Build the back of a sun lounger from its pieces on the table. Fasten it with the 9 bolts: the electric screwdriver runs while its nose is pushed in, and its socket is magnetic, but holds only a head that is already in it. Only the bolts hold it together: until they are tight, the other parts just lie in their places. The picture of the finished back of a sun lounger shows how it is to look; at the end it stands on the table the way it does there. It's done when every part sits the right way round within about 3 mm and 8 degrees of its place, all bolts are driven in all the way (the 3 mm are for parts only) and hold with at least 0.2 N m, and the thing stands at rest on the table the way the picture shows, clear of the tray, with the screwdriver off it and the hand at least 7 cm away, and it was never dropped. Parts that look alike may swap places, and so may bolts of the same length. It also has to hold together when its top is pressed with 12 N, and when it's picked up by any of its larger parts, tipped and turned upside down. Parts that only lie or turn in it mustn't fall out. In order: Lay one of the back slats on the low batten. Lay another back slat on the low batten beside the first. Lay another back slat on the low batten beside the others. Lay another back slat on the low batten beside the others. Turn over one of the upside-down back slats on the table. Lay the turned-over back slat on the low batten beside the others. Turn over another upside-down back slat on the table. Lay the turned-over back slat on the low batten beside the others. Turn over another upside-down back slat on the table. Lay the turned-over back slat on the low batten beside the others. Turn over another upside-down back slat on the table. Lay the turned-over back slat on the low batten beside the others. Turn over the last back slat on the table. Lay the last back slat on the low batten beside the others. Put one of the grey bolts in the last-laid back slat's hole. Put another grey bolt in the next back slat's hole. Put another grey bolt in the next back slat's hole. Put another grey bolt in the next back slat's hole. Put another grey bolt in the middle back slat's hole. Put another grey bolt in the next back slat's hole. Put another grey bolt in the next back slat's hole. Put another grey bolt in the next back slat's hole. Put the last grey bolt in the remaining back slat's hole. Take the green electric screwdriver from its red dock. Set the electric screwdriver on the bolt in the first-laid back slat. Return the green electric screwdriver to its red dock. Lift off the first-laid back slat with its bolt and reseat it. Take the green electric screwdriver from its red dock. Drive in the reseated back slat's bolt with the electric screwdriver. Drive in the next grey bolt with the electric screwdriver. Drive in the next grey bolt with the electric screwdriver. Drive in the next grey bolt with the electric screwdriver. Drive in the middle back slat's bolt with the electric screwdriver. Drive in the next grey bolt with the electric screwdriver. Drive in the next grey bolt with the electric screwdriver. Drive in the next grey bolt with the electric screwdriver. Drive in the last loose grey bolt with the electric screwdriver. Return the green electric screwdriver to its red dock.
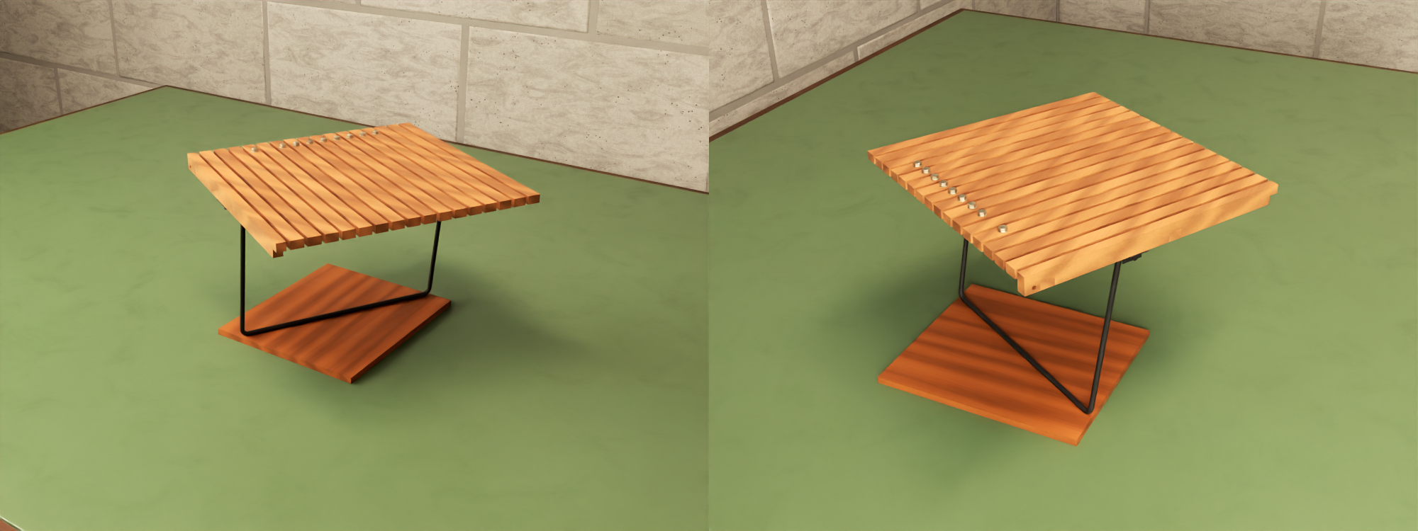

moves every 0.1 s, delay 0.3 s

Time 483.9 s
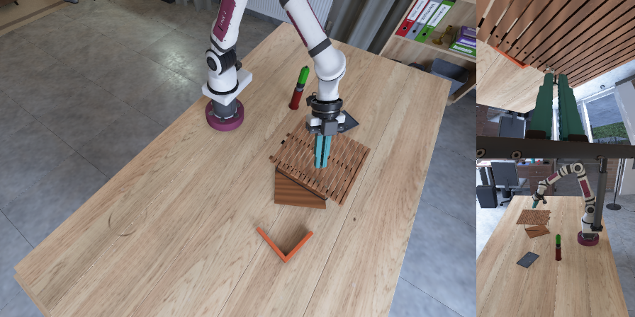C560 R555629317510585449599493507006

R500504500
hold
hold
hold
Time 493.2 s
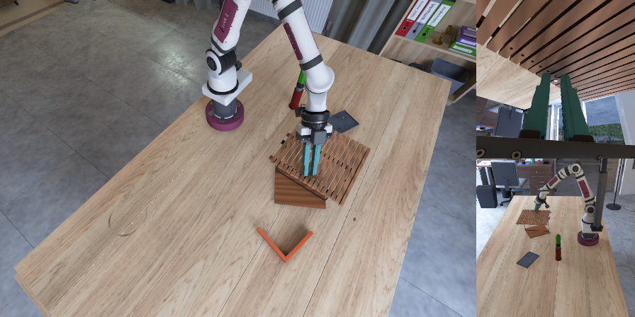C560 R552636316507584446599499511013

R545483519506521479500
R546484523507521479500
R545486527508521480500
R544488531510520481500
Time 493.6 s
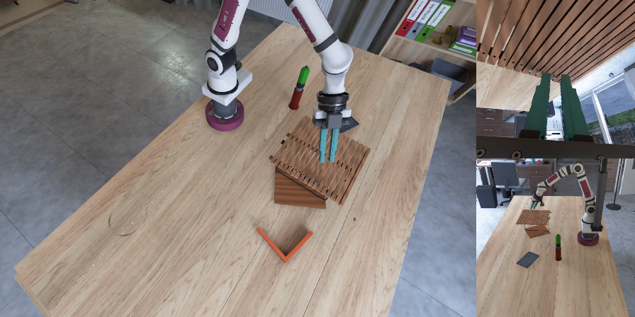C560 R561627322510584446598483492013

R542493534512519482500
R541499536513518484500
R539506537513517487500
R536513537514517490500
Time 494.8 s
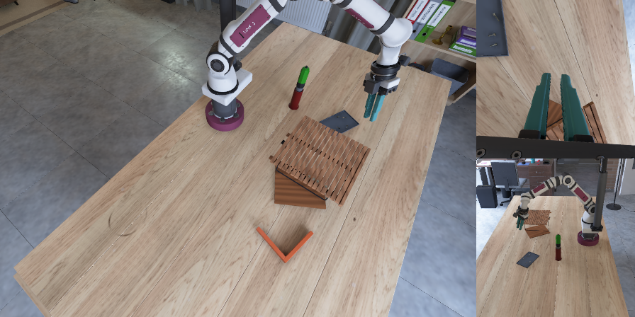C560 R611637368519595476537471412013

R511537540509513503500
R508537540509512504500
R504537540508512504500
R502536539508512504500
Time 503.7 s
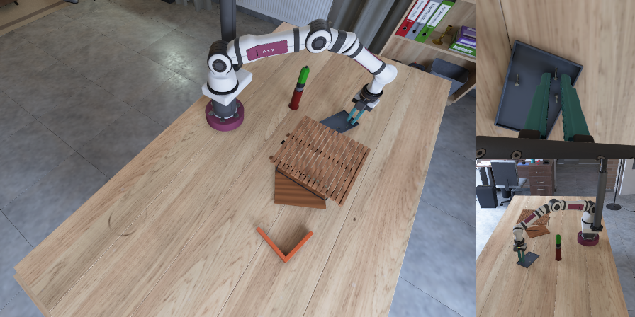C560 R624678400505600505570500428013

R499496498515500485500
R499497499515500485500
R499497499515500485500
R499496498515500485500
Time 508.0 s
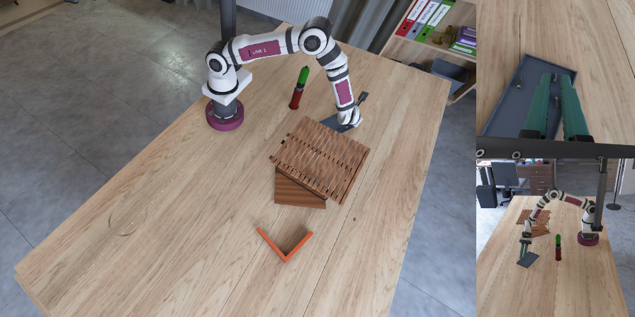C560 R623675400552568552571500429013

R502504501
R501503500500501500500
R500502500
hold
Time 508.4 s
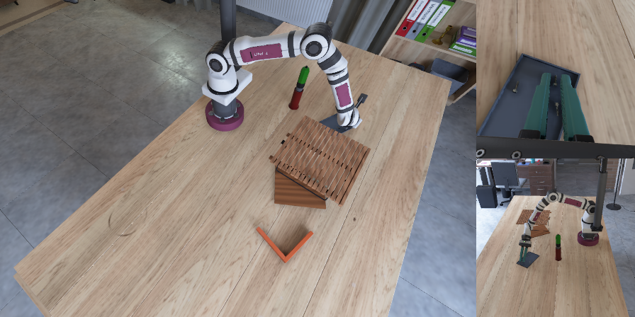C560 R625679401552568552571501429013

R500501500
R500501499500500500487
hold
hold
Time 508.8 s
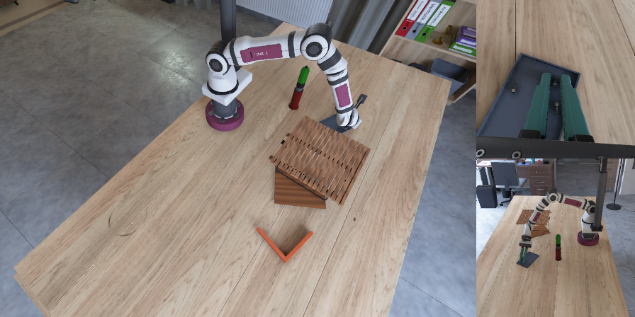C560 R625679402552568552570501429013

hold
hold
hold
hold
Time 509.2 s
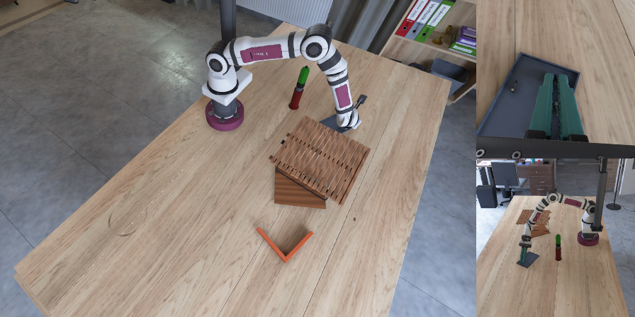C560 R625680401552568552570501429006

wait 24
R500491499499499499500
R500479496
R499468486494497495500
R498462474488494491500
R496460467485492489500
R493460465483491488500
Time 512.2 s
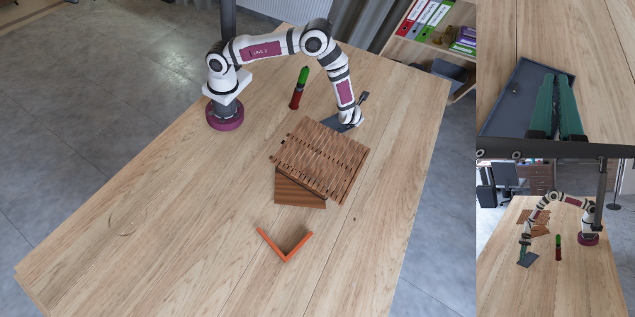C560 R625673400553568551571497429006

R490461464482492488500
R489462463481492489500
R486462463480491490500
R483462464480491491500
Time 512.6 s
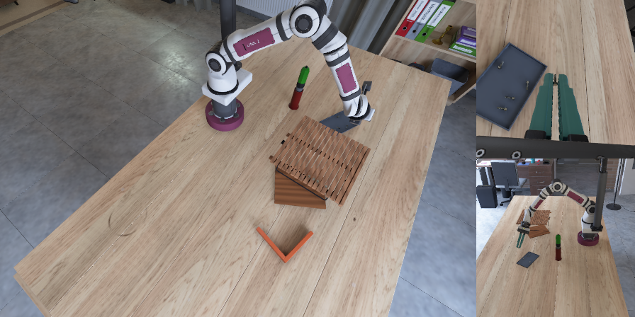C560 R623656385560569541575469442006

R480461466479492491500
R477462468478492492500
R473464468477491493500
R470467468475491495500
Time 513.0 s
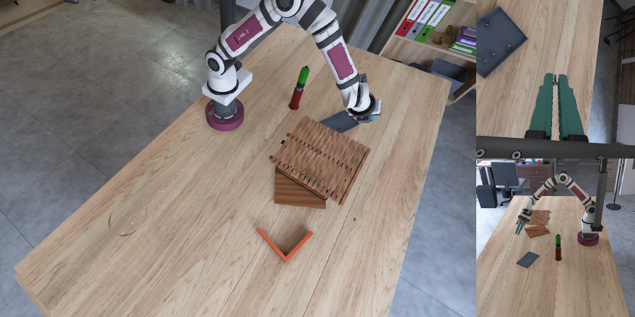C560 R616639370566569528574443465006

R466474466474490497500
R462481464473489499500
R460489464472489502500
R459495463472489504500
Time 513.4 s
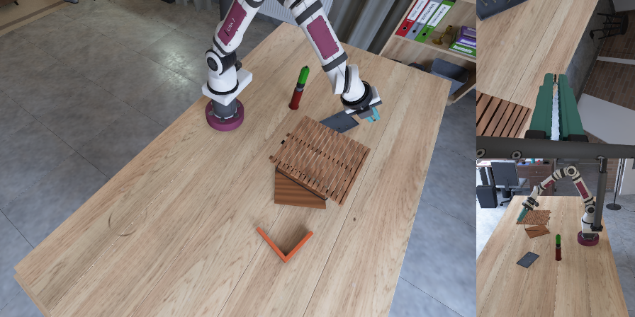C560 R604623355571569512570429498006

R458502464473488507500
R455508465475487509500
R454512467477487511500
R455516469478487513500
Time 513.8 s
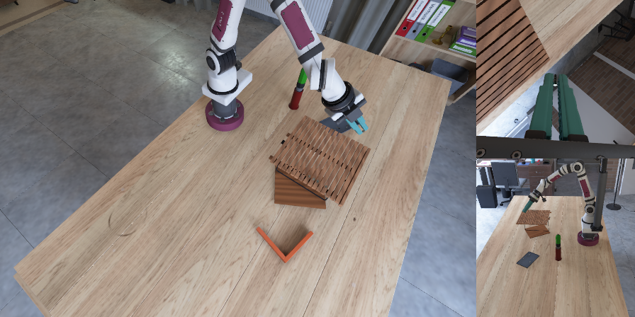C560 R586619340569572496568437538006

R454518472479487514500
R453517475480486514500
R457516480483487514500
R464516485487489512500
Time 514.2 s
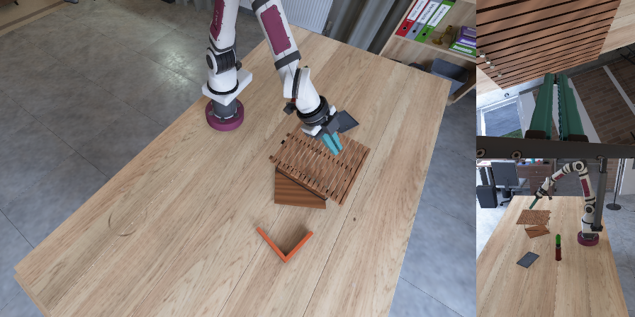C560 R567624326560578483564466569006

R477516491492493508500
R489514495
R496510498499499502500
R499505500
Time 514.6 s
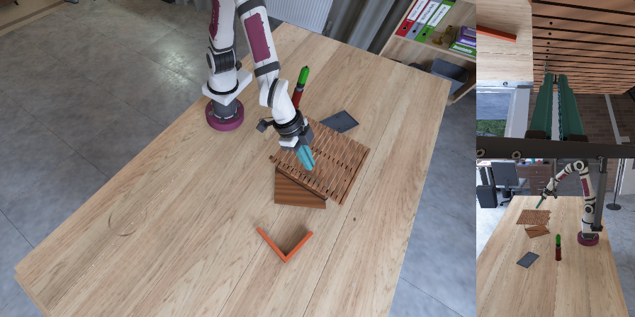C560 R551630319551583475554492584006

R500502501
hold
hold
hold
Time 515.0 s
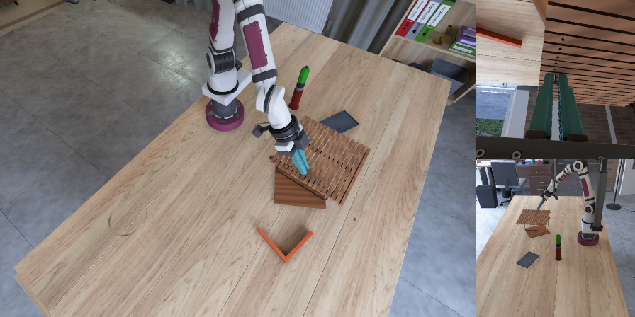C560 R548635318548584474552497585006

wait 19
R500501500
R500503500
R499504499
R499503499
R499502499
R499502499
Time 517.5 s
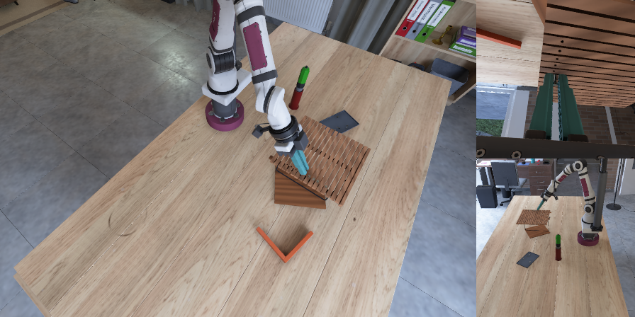C560 R548635318548584474552497585006

R500502500
hold
R500501500
hold
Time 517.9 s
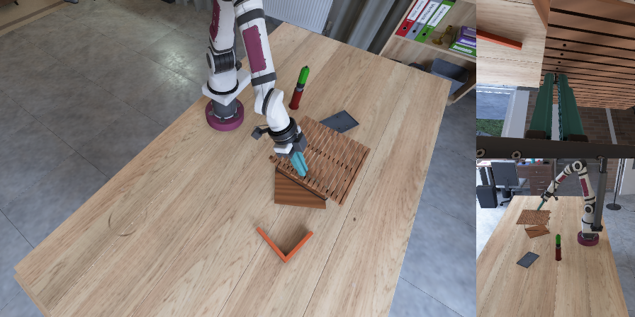C560 R548636317548584474552497586006

R499502499
hold
R500501500
hold
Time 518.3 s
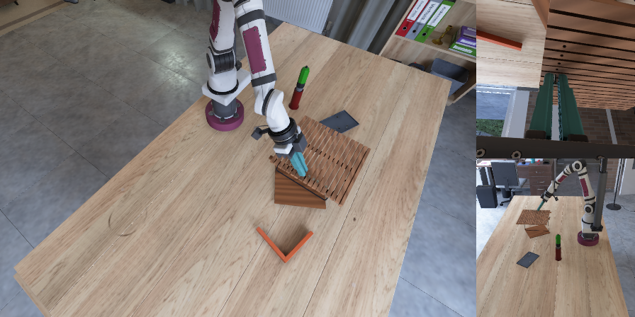C560 R548637317548584474552497585006

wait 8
R500500500500500500514
R500500500500500500507
hold
hold
hold
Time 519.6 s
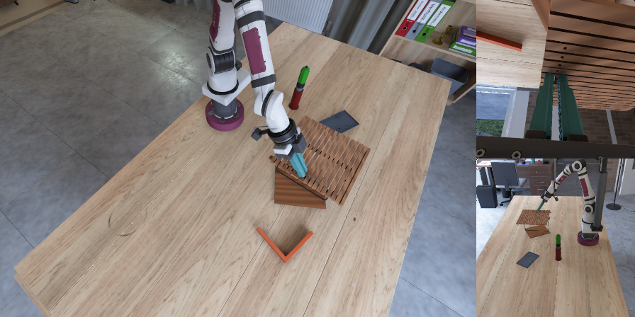C560 R548637317548584474552497585006

hold
hold
hold
hold
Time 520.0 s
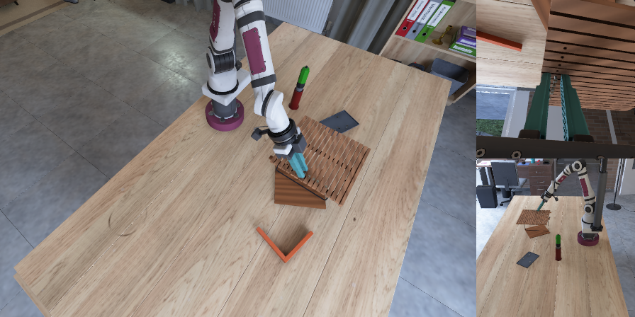C560 R548637317548584474552497585013

hold
hold
hold
hold
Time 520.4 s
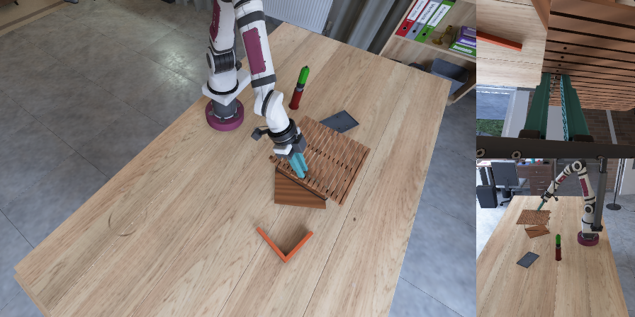C560 R548637317548584474552497585013

hold
hold
hold
hold
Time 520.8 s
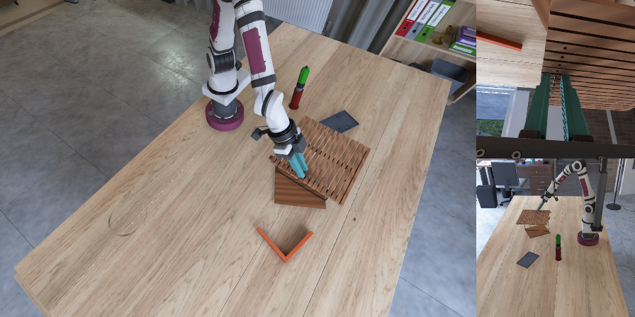C560 R548637317548584474552497585013

hold
hold
hold
hold
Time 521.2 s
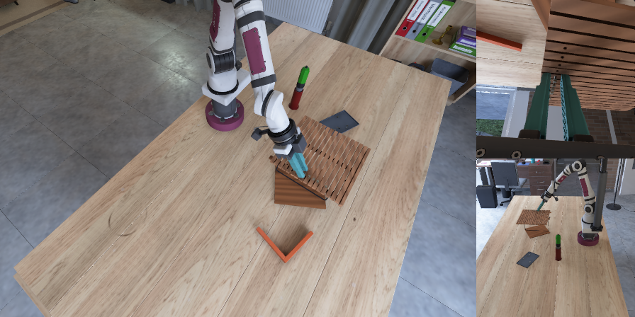C560 R548637317548584474552497585013

hold
hold
hold
hold
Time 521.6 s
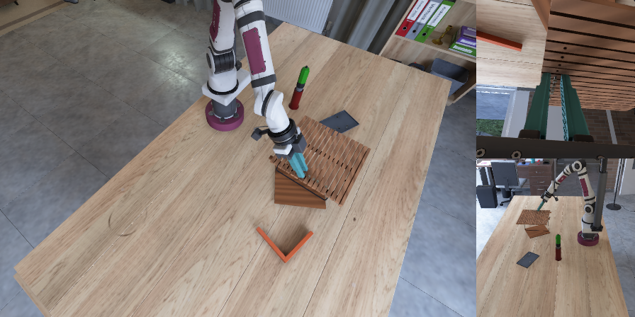C560 R548637317548584474552497585013

hold
hold
hold
hold
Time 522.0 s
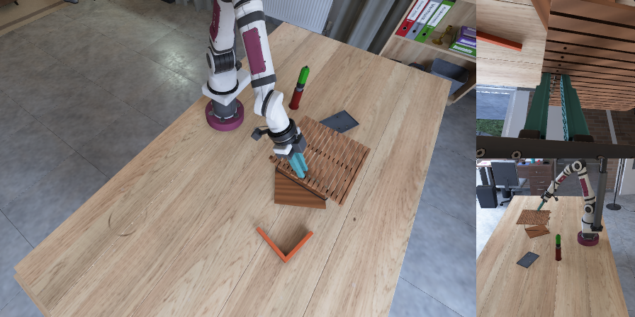C560 R548637317548584474552497585013

hold
hold
hold
hold
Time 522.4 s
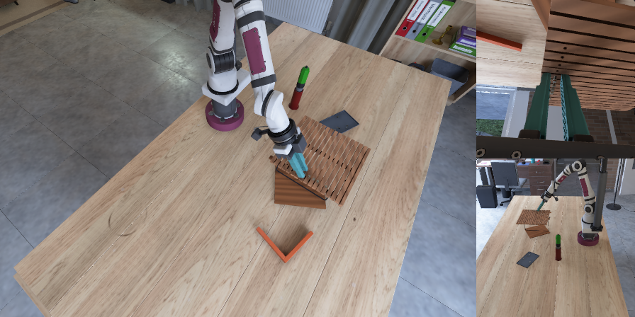C560 R548637317548584474552497585013

hold
hold
hold
hold
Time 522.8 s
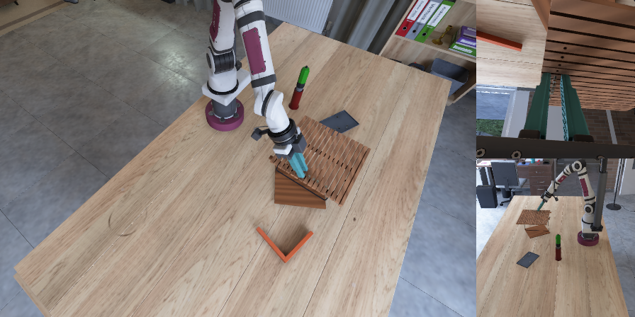C560 R548637317548584474552497585013

hold
hold
hold
hold
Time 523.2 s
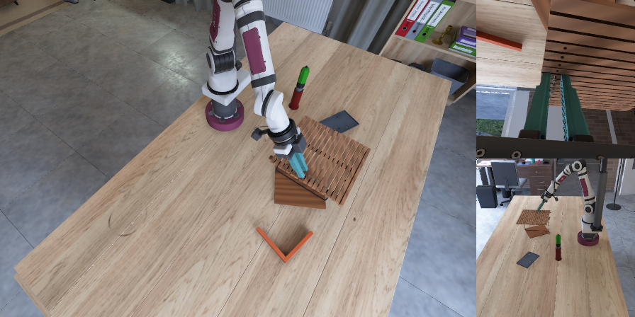C560 R548637317548584474552497585013

hold
hold
hold
hold
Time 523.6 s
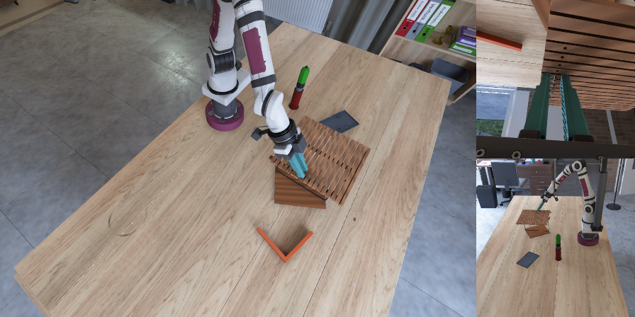C560 R548637317548584474552497585013

hold
hold
hold
hold
